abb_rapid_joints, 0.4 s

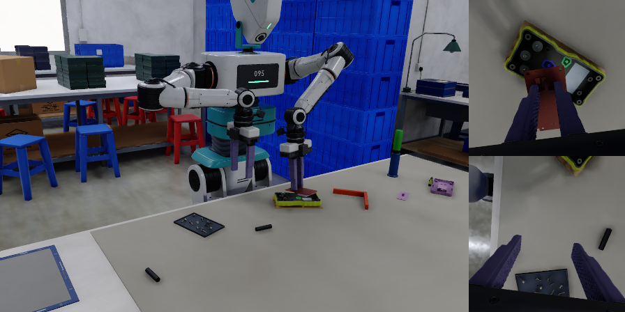R joints 83 56 -91 132 -97 87 -14, 331 -201 917, 0 0 -100, 100 0 0, 78. L joints 109 -1 -132 103 -86 48 105, 399 7 843, 13 1 -99, -14 99 0, 23. Torso joints 389. Base. Camera 1413 -984 1401, -78 54 -31, 56 83 3
T_ROB_R: MoveAbsJ [83.3,56.0,-90.9,131.7,-96.9,87.5,-14.3], vmax, fine, tool0;
T_ROB_R: g_MoveTo 77.7;
T_ROB_L: MoveAbsJ [109.4,-0.6,-132.0,103.0,-85.9,47.7,105.1], vmax, fine, tool0;
T_ROB_L: g_MoveTo 22.8;
Set_torso [388.7];
Set_base [0.0,0.0,0.0];

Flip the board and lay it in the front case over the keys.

T_ROB_R: MoveAbsJ [83.5,55.7,-90.8,131.9,-97.1,87.9,-13.8], vmax, fine, tool0;
T_ROB_L: MoveAbsJ [103.9,3.2,-129.8,99.6,-81.0,51.2,136.5], vmax, fine, tool0;
T_ROB_L: g_MoveTo 20.2;
Set_torso [387.1];
Set_base [-0.1,0.0,0.0];
